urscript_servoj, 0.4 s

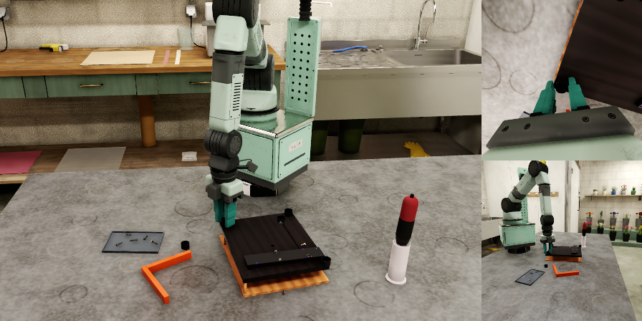R joints -29 47 -4 126 23 8 9, 331 129 65, -1 0 -100, 11 99 0, 28. Camera 1141 840 712, -71 -58 -40, -63 78 0
servoj([-0.5045, 0.8117, -0.0706, 2.2067, 0.4099, 0.1342, 0.1544])
rq_move(179)

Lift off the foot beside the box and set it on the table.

servoj([-0.5120, 0.7932, -0.0795, 2.2120, 0.4082, 0.1485, 0.1573])
